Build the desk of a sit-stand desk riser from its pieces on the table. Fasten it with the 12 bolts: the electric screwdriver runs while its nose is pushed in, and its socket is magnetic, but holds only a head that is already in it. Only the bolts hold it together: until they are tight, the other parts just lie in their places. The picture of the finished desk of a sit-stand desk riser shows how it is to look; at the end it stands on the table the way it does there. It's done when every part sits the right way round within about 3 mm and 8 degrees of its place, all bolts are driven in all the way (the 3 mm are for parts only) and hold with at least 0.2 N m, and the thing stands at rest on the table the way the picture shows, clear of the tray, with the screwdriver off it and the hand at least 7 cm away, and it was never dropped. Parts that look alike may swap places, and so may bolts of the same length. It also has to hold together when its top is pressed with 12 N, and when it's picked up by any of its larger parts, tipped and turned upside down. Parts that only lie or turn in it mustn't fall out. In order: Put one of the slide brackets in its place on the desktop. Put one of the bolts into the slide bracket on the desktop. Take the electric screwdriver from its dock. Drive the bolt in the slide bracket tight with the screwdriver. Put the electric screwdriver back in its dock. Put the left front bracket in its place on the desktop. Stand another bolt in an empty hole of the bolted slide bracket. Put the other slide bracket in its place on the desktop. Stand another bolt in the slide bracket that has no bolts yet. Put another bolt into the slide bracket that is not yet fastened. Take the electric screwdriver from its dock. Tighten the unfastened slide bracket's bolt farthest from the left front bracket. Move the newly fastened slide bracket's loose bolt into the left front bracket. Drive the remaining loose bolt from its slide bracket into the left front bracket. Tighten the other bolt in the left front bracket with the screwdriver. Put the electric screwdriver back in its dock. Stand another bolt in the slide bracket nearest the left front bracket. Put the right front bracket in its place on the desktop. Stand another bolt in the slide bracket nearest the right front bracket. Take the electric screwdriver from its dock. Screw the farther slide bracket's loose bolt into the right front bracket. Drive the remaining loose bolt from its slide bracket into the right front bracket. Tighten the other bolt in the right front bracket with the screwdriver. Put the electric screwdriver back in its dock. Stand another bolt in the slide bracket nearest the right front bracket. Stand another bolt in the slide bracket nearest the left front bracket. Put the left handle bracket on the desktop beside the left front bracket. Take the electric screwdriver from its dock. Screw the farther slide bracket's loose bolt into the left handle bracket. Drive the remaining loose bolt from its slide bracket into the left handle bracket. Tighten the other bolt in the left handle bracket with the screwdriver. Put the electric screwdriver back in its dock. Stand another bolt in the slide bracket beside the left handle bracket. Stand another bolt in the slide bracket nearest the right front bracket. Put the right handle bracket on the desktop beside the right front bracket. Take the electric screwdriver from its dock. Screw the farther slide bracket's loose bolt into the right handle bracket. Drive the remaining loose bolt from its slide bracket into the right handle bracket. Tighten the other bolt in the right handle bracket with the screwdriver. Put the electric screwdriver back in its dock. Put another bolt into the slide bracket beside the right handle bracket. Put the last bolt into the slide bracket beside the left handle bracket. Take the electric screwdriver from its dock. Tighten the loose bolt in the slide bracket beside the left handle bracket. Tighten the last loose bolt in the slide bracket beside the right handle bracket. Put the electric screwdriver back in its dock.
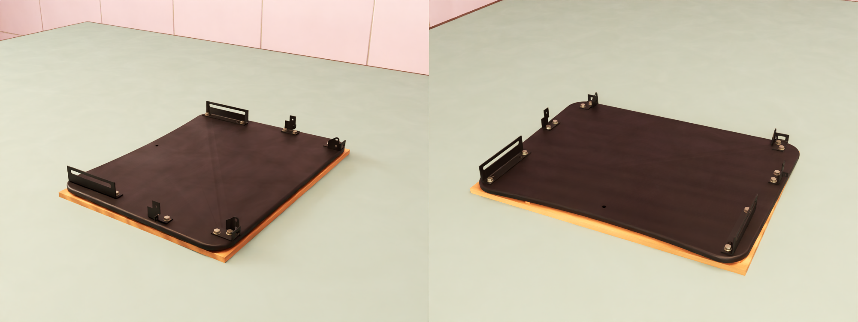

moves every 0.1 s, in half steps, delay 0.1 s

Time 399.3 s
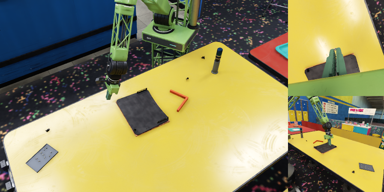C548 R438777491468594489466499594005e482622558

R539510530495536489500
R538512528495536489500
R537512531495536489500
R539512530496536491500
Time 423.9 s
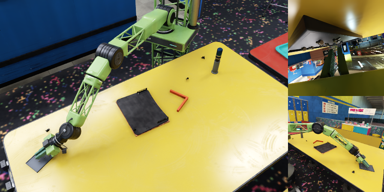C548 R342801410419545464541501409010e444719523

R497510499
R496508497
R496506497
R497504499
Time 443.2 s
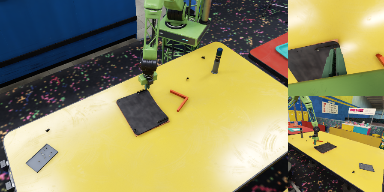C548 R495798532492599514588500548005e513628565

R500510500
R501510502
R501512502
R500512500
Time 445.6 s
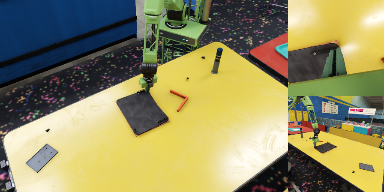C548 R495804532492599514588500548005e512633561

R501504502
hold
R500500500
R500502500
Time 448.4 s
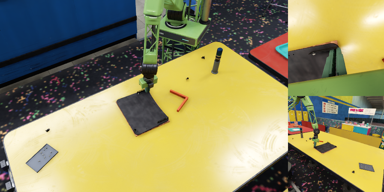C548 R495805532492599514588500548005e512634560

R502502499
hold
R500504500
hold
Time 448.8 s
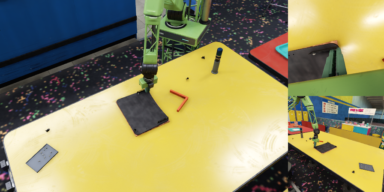C548 R495805532492599514588500548005e512634560

R499504503
R500500500
hold
hold
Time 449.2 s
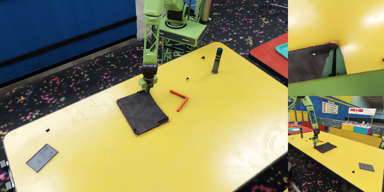C548 R495805532492599514588500548005e512634560

hold
hold
hold
hold
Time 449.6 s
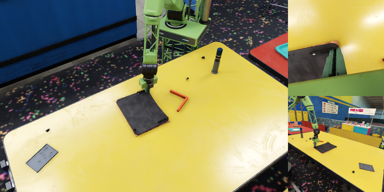C548 R495805532492599514588500548005e512634560

hold
hold
hold
hold
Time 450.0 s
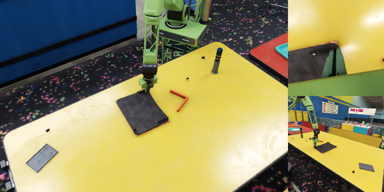C548 R495805532492599514588500548005e512634560

hold
hold
R499498498
hold
R500500500500500500514
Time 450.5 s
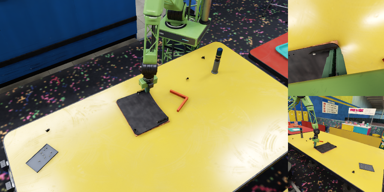C548 R495805532492599514588500548005e512634560

R500500500500500500504
hold
hold
hold
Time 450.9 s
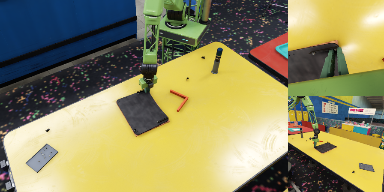C548 R495805532492599514588500548010e512634560

hold
hold
hold
hold
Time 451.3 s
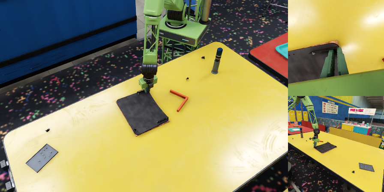C548 R495805532492599514588500548010e512634560

hold
hold
hold
hold
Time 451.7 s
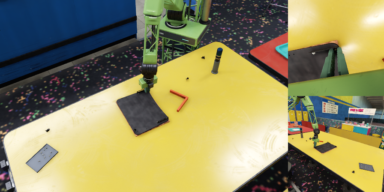C548 R495805532492599514588500548010e512634560

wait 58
R500496500
R500482500
R498462501
R499446503
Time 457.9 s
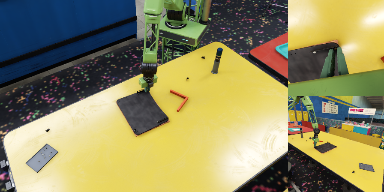C548 R495802532492599514588500548010e512633561

R500432500
R501414502
R501402502
R500400500
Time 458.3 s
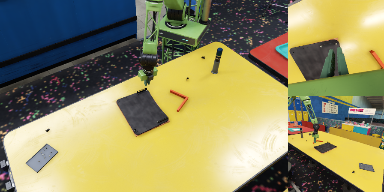C548 R495786532492599514588500548010e515622571

R501404497
R502416499
R500432500
R500452500
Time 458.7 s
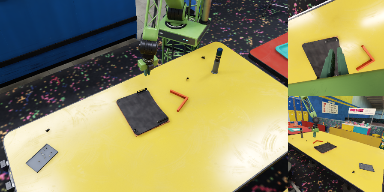C548 R495766532492599514588500548010e520609584

R500470500
R500486500
hold
hold
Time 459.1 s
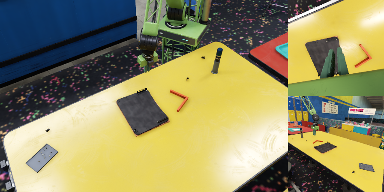C548 R495761532492599514588500548010e521605589

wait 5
B496502501
B489506503
B480512506
B470517509
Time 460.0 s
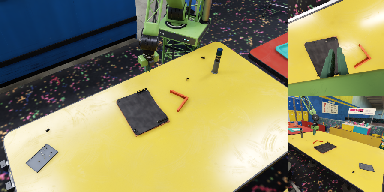C548 R497761533493599514588500548010e523605590

B462521511
B455526513
B450529515
B446532516
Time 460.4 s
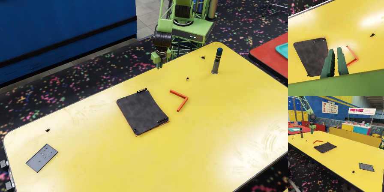C548 R518761541492599514586500551010e542605598

B445535516
B444536517
B444536517
B446536516
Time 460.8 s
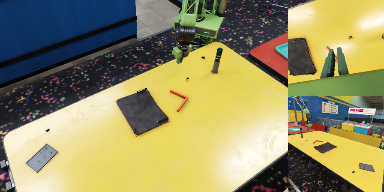C548 R551761553491599514583500555010e572605611

B450535516
B455532515
B461528512
B468524510
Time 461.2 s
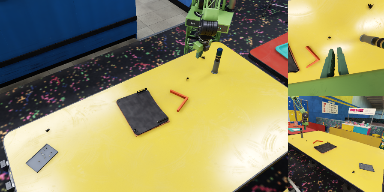C548 R582761565490599513581500559010e600605624

B475519508
B483513505
B492506502
hold
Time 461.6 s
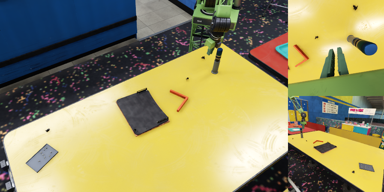C548 R598761572490599513579500561010e615605631

hold
hold
hold
hold
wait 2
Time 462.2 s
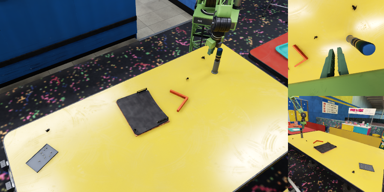C548 R598761572490599513579500561010e615605632

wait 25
R500494500498498501503
R503480501496496500500
R508460503493494499513
R513438505490488498500
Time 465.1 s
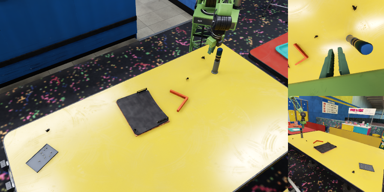C548 R599758572490599510578501563018e616604633

R520426508487480500514
R525420510484474499500
R530426512486472498521
R531442514488468497500
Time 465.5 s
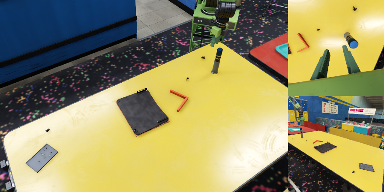C548 R604742573490600499567508574043e620594648

R535468517493466495513
R535496519497466495500
R535528519505466496500
R537554518508468494500
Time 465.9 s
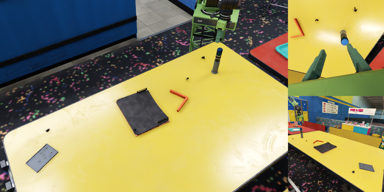C548 R611737578495600492547509588064e623588659

R531568514510472493500
R519568513511480495500
R511558508507490497500
R505544502504496498500
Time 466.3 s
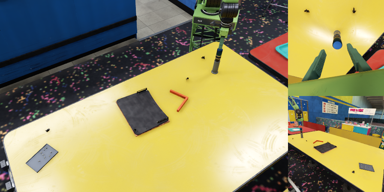C548 R617751580499600499530501595064e623593649

R501526502
R501510502
hold
hold
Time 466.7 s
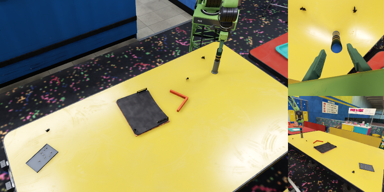C548 R617756581500600500529500596064e623596644

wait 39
R500500500500500500494
R500510500
R501524502500500500491
R499540503
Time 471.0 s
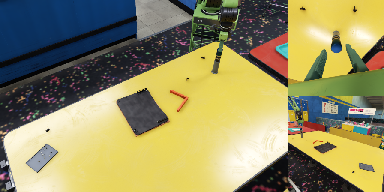C548 R617756581500600500529500596058e623596644

R498550501500500500496
R500552500
R500550500
R501540502
